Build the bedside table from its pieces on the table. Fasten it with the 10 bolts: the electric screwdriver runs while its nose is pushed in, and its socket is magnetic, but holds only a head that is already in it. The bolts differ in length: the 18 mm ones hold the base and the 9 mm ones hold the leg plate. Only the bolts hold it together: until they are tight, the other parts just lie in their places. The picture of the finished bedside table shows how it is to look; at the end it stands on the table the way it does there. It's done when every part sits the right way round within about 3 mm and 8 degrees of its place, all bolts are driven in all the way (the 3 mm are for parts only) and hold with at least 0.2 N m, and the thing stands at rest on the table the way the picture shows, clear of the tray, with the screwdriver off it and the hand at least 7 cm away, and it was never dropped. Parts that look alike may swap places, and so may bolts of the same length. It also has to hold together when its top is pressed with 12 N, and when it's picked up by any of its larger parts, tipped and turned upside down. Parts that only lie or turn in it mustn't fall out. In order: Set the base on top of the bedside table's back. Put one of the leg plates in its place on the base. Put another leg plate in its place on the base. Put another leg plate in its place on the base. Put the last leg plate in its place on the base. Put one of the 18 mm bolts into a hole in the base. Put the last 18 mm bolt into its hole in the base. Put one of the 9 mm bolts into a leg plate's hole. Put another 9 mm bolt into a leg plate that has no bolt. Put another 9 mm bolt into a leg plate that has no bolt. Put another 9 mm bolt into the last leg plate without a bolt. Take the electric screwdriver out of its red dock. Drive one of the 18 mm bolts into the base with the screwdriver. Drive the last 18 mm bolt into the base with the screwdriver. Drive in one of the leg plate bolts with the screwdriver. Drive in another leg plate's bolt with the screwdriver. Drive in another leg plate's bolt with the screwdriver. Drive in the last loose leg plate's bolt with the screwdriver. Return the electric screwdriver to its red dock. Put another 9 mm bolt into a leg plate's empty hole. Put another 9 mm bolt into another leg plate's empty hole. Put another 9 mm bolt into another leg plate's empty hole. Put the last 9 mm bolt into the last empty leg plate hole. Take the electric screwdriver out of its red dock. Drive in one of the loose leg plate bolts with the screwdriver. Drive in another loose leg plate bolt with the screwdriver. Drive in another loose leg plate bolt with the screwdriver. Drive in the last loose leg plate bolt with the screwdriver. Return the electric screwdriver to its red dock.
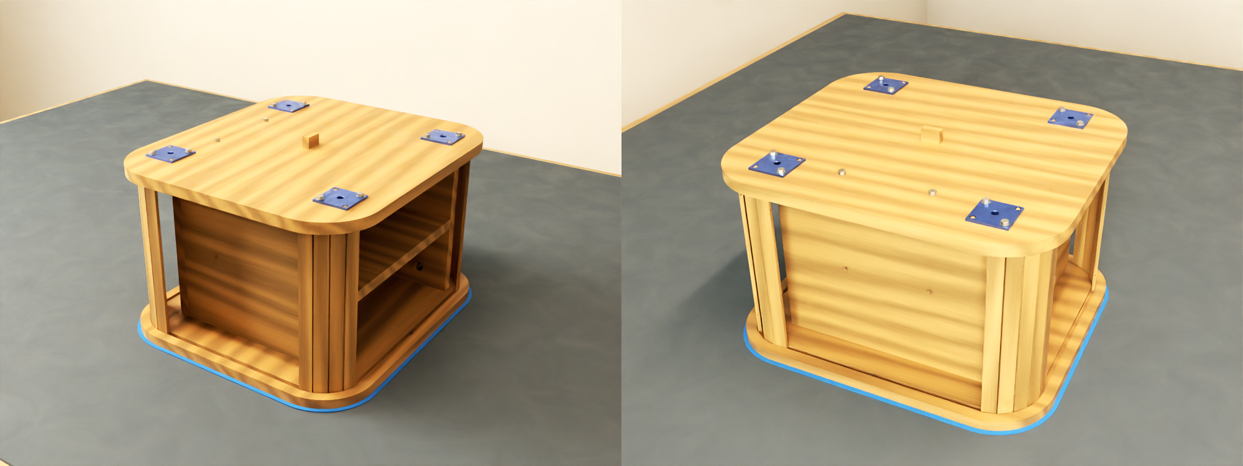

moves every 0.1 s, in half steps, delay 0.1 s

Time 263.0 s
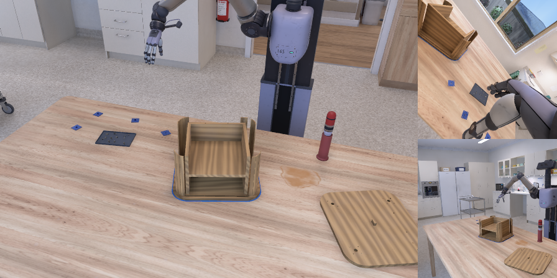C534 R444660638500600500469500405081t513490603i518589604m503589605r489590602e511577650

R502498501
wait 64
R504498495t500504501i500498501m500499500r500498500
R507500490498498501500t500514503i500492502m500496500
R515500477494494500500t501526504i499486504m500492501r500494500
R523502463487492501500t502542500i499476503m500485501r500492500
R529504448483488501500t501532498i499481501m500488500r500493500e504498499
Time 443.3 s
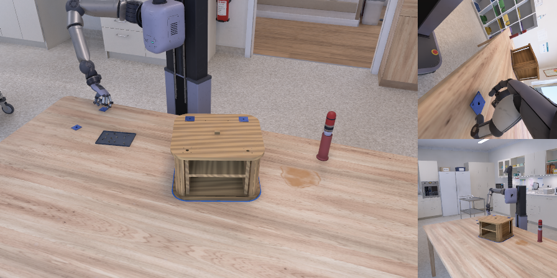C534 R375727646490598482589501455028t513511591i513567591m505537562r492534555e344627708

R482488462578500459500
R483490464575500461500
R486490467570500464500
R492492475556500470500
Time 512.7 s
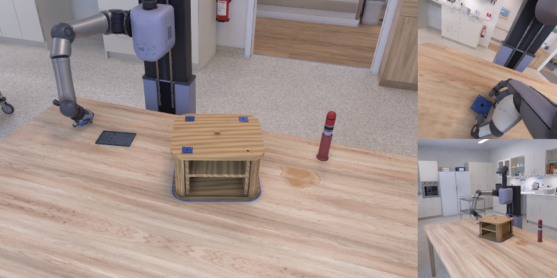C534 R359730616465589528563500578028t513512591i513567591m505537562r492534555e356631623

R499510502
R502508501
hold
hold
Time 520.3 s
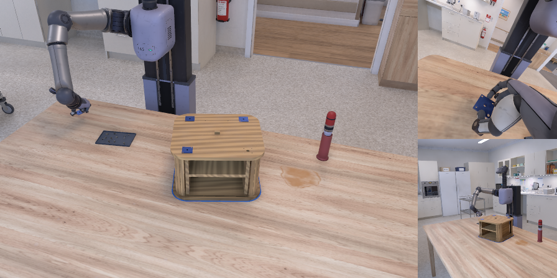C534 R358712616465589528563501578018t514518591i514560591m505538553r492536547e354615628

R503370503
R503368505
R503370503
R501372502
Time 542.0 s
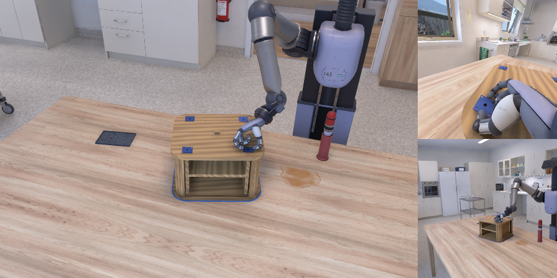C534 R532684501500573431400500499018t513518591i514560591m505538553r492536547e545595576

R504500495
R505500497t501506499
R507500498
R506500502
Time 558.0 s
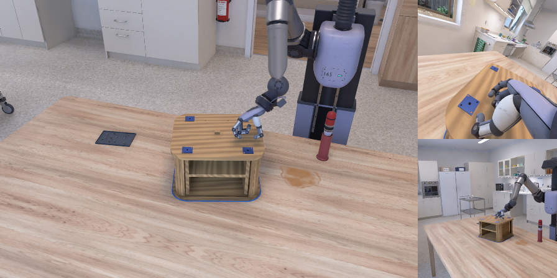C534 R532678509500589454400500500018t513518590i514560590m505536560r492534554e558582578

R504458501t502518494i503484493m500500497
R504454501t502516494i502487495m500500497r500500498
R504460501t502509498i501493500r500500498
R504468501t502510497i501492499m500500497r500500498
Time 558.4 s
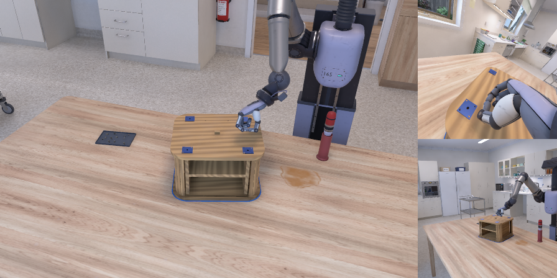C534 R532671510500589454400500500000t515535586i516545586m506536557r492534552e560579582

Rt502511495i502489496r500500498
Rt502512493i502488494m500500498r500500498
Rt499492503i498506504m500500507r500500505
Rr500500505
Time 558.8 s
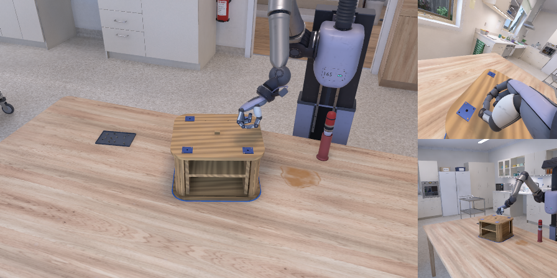C534 R533670510500589454400500500000t515536588i516545588m506536556r492534551e560578583

Rr500500505
hold
Rt500498501
hold
B500497500
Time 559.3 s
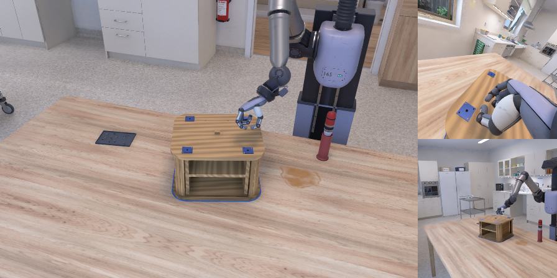C534 R532670510500589454400500500003t514528590i515551591m506536562r492534555e560578583

B500490500
R500498500 B500481500
B500473500
B500465500
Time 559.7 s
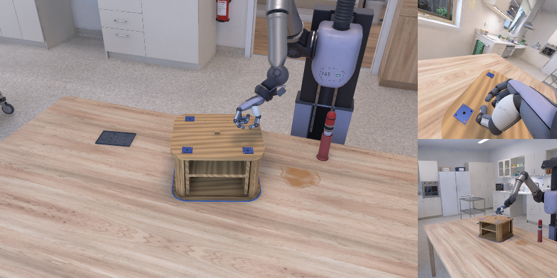C534 R528669511500589454400500500003t514528591i515551591m506536562r492534555e553578585

B500457500
B499451500
B499445500
B500440499
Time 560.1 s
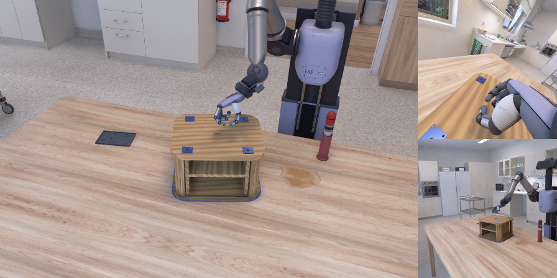C534 R510669517500589454400500500003t514528591i515551591m506536562r492534555e534578592

B500435499
B500432500
B499430500
B499429500
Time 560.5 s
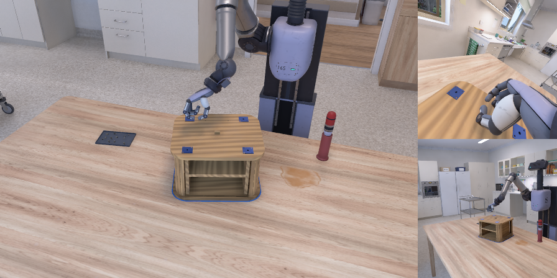C534 R482669526500589454400500500003t514528591i515551591m506536562r492534555e506578601

B500428500
B500429500
B499431499
B499434499
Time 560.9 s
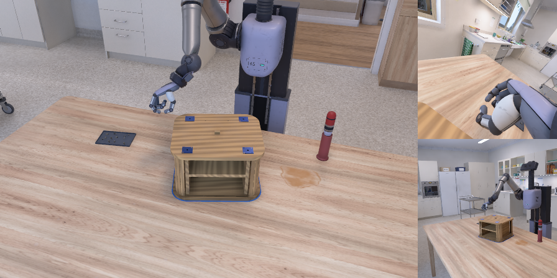C534 R450670537500589454400500500003t514528591i515551591m506536562r492534555e478578611

B500438500
B500442500
B500448500
B500454500
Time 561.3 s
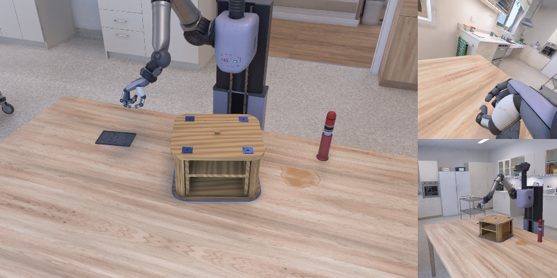C534 R426670545500589454400500500003t514528591i515551591m506536562r492534555e454578619

B500461500
B499469500
B499477500
B500485500
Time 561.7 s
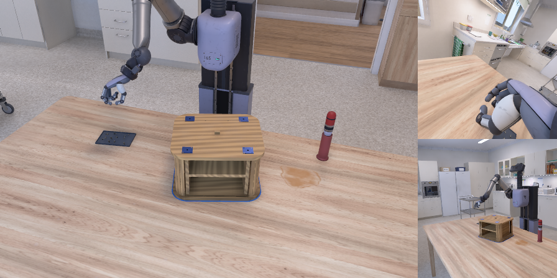C534 R412670550500589454400500500003t514528591i515551591m506536562r492534555e441578623

hold
hold
hold
hold
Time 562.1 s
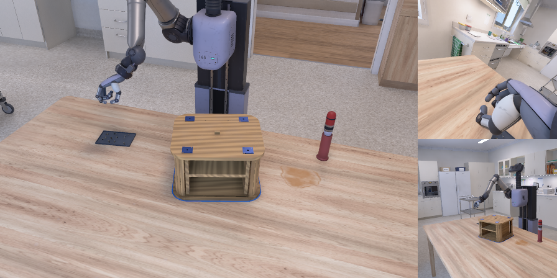C534 R412669550500589454400500500003t514528591i515551591m506536562r492534555e439578624

hold
hold
hold
hold
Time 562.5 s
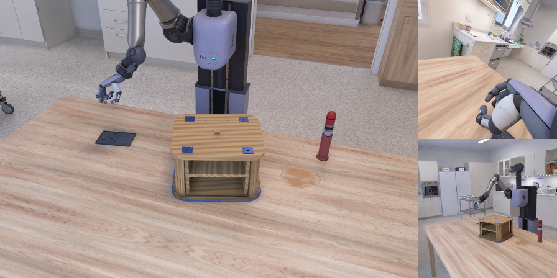C534 R411669550500589454400500500003t514528591i515551591m506536562r492534555e439578624

hold
hold
hold
R502498501
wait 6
R502500501500498500500
R497506503501492502500
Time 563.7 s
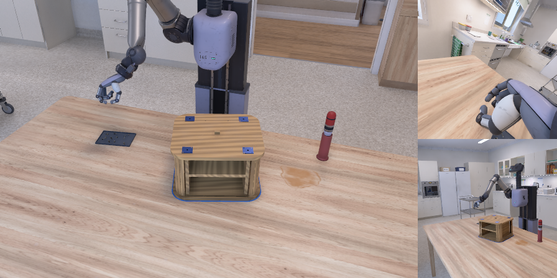C534 R411669550500589454400500500003t514528591i515551591m506536562r492534555e439578624

R492514508503480505500
R485526517506462510500
R477538523506446514500
R471548529510432517500
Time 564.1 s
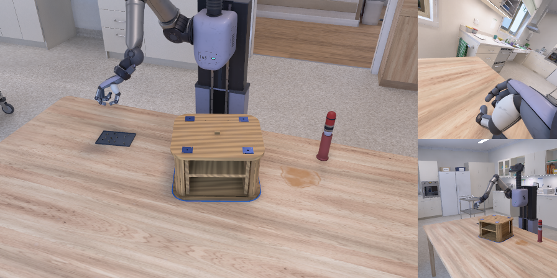C534 R409673552503590457401496483003t514528591i515551591m506536562r492534555e435579626

R468554533512424518500
R468558533512418518500
R470558533511416520500
R470558533511416520500
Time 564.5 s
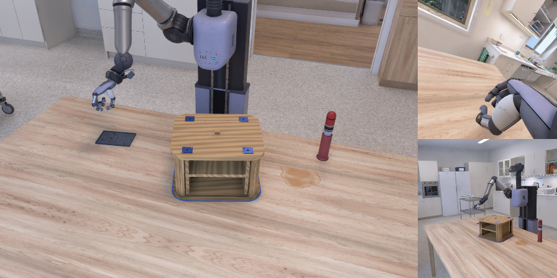C534 R404682557511593466418489444003t514528591i515551591m506536562r492534555e420586634

R469558535511416522500
R467558535511416522500
R467558536511416522500
R467558536511418520500
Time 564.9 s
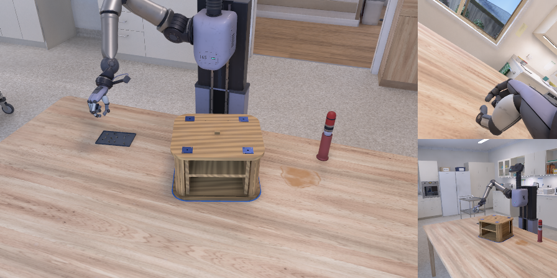C534 R398691562514596477453486413003t514528591i515551591m506536562r492534555e407598645

R466558538511418520500
R469560537511418520500
R469560537512418522500
R469560537512418522500e476588518
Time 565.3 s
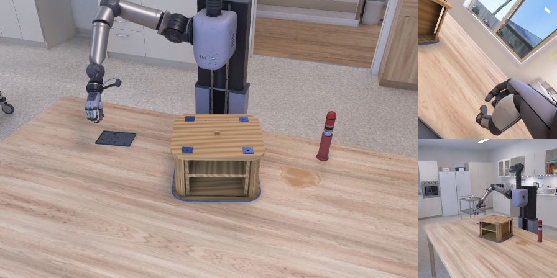C534 R393700568511599489497489401003t514528591i515551591m506536562r492534555e399614654

R469556537511420522500
R470550533510424517500
R475542528508432515500
R482532520507448512500
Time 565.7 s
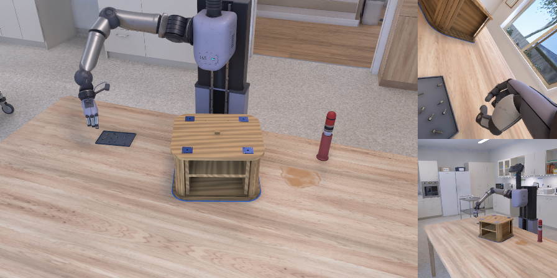C534 R388710574502600498543498410003t514528591i515551591m506536562r492534555e397625653

R490522512504464507500
hold
hold
hold
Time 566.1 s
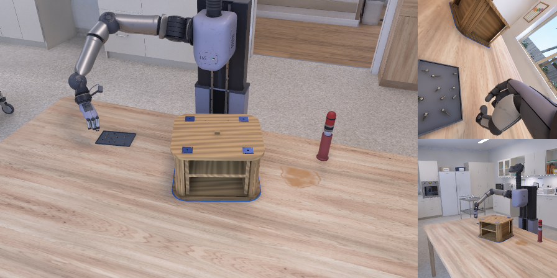C534 R387712575500600500553500415003t514528591i515551591m506536562r492534555e397627650

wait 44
R502498499
R507496491498504499500
R510492480493512494500
R515486463489522489500e500498492
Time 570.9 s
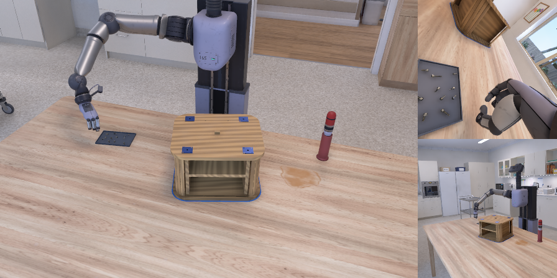C534 R387712574501600499551499414003t514528591i515551591m506536562r492534555e397627650

R519482447486532484500
R521476433484544477500
R522472423481554470500e502502484
R519470418481564465500
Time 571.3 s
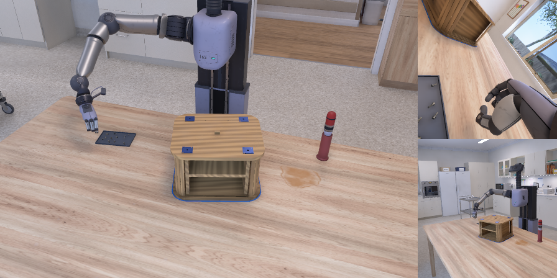C534 R390709564511599490532486406003t514528591i515551591m506536562r492534555e397627647

R515470415482574460500e503504480
R511474418486584453500
R506482425492592446500
R504494435500598440500
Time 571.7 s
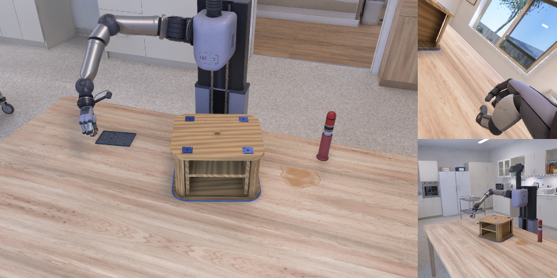C534 R393704550527593474485477404003t514528591i515551591m506536562r492534555e398628644

R503508451510604436500
R495526472520614435500e506506471
R482536499529624440500
R470546531538630446500
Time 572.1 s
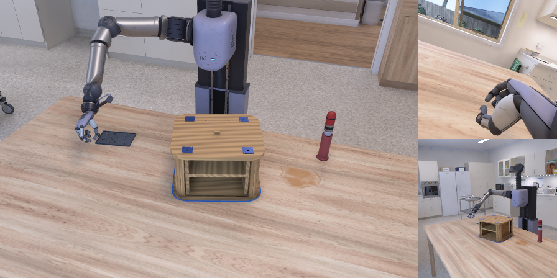C534 R392707543537584460429499430003t514528591i515551591m506536562r492534555e399628639

R467546559544632454500
R473542580548630462500
R486534596550624470500
R499524606550616479500
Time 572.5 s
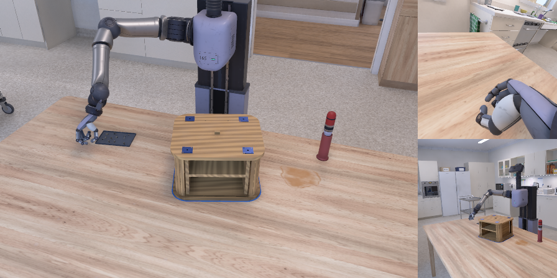C534 R387714556526587458405531504003t514528591i515551591m506536562r492534555e400628637

R512516611552608485500
R523504612552598492500
R530494608551586498500
R532486600548574501500e504494485
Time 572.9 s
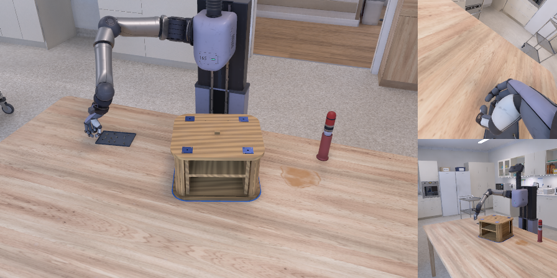C534 R389716572514595471421528554003t514528591i515551591m506536562r492534555e401626634

R531480588545562504500
R529478575538550504500
R526478557531538507500
R519482543524526505500
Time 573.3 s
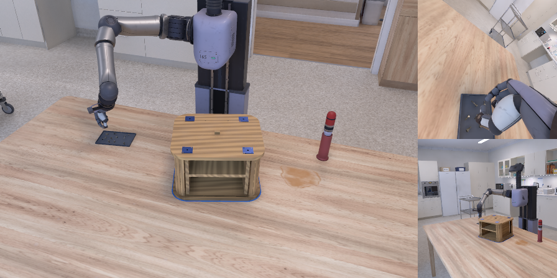C534 R393714585506599489441512580003t514528591i515551591m506536562r492534555e401625632

R513486527515516504500
hold
hold
hold
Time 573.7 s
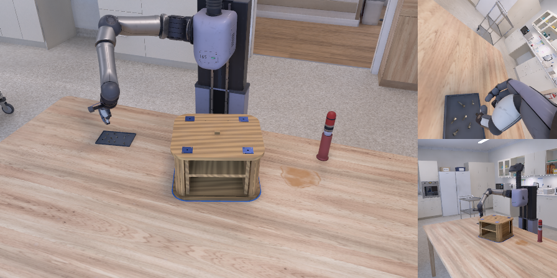C534 R394712588503600495447506584003t514528591i515551591m506536562r492534555e402624631

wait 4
R502500501
R502510501
R502526501
R502550501
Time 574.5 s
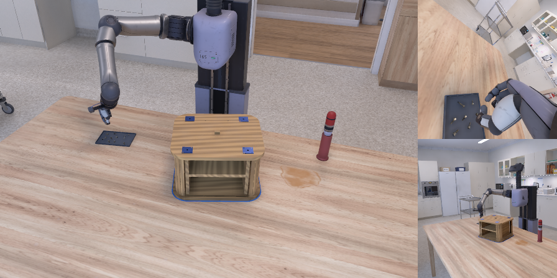C534 R394713588503600495447506584003t514528591i515551591m506536562r492534555e402625631

R502570501
R502570501
R502556501
R504534501
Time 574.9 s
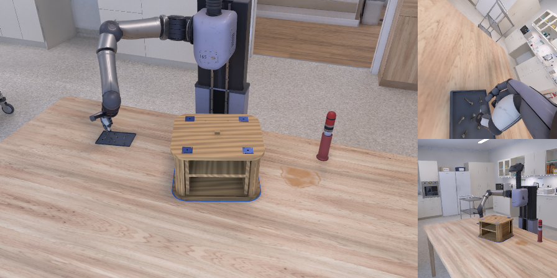C534 R394724588503600496447505584003t514528591i515551591m506536562r492534555e403630626

hold
hold
hold
hold
hold
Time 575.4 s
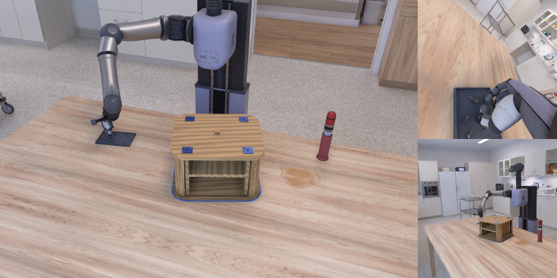C534 R394726588503600495447506584003t514528591i515551591m506536562r492534555e404631625

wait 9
R500500500502502501500
R497504497502506501500
R493508494504512501500
R488514490508518502500
R487516488507520504500
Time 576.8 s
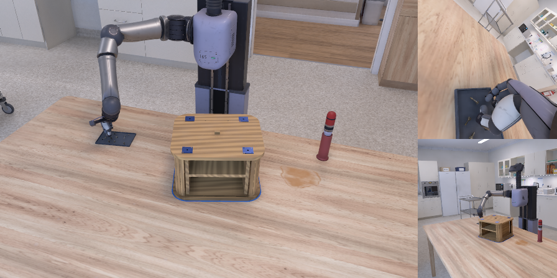C534 R393727588503600497451504587003t514528591i515551591m506536562r492534555e405632623

R490516493
R493514494503508503500
R499510498
R501510498
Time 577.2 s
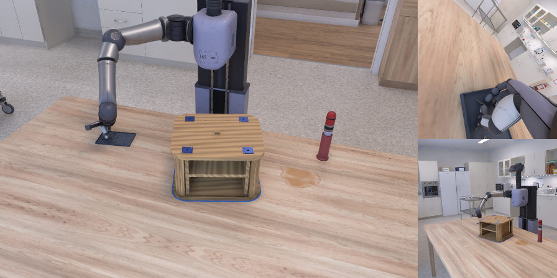C534 R392730587501600500457501590003t514528591i515551591m506536562r492534555e407635620

R502510501
R502508501
hold
hold
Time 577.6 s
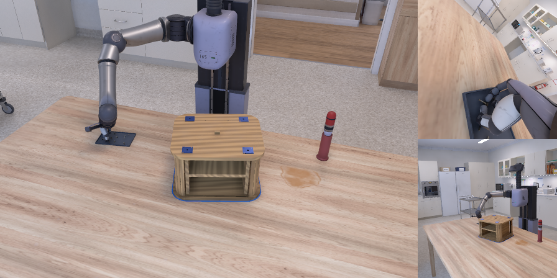C534 R392731587501600500457500590003t514528590i515551591m506536562r492534555e407636619

hold
Ri500500501
hold
hold
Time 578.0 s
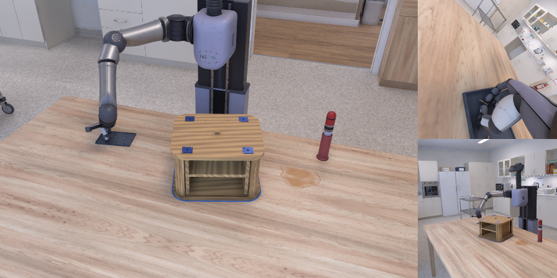C534 R392731587501600500457500590003t514528590i515551591m506536562r492534555e407636619

hold
R502500501
Rt500502500i500498501
Rt500502499i500498500
Rt501505498i501496498m500500498r500500497
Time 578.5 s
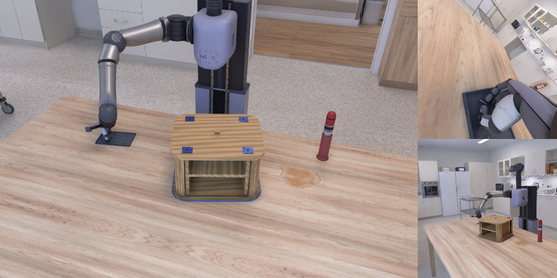C534 R392731587501600500457500590002t514529590i515550591m506536562r492534555e407636619

Rt501505498i501496498m500500497
Rt500503499i500498499
Rt500502500i500498500m500500497r500500498
Rt500502500i500498500m500500497r500500498
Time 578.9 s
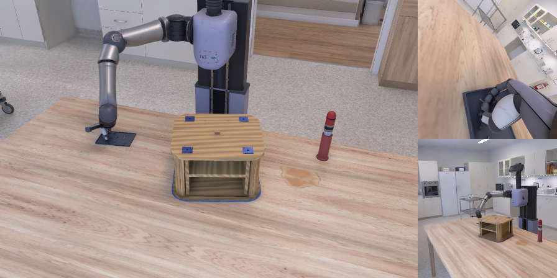C534 R392731587501600500457500590000t515533589i516546590m506536559r492534553e407636619

Rr500500498
Rm500500497r500500498
Rr500500498
R502498501i500498500m500501498r500501498
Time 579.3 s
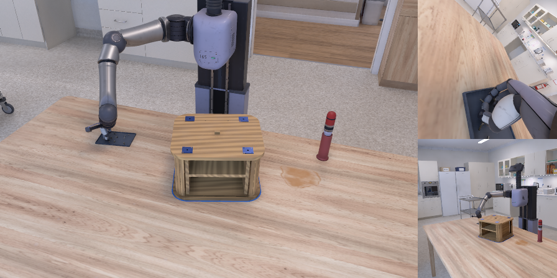C534 R392731587501600500457500590000t515534589i516545590m506537555r492534550e407636619

hold
Rt500502499
hold
hold
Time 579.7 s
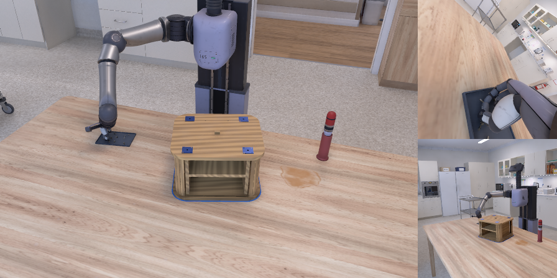C534 R392731587501600500457500590000t515534589i516545591m506537554r492535549e407636619

R502498501i500498499
hold
hold
R502496501
hold
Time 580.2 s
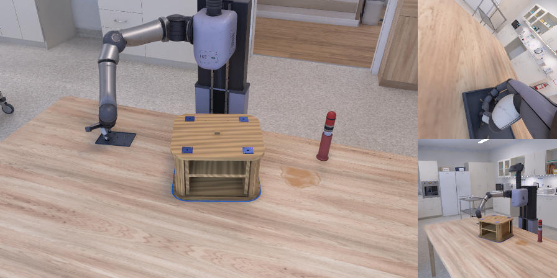C534 R392731587501600500457500590000t515534589i516545591m506537554r492535549e407636620

R501494502t500503500
R501492502t500503499i500497498r500501499
R501490502m500500499
Ri501496498
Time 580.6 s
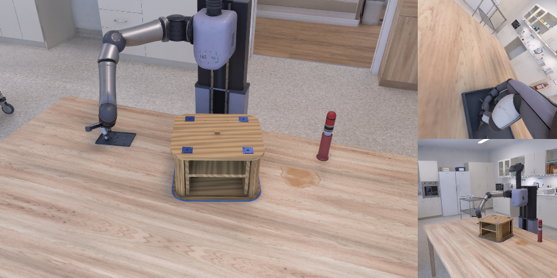C534 R392730587501600500457501590000t515534589i516545591m506537554r492535548e407636620

R502494501
Rm500500499r500500499
Rt500503499
hold
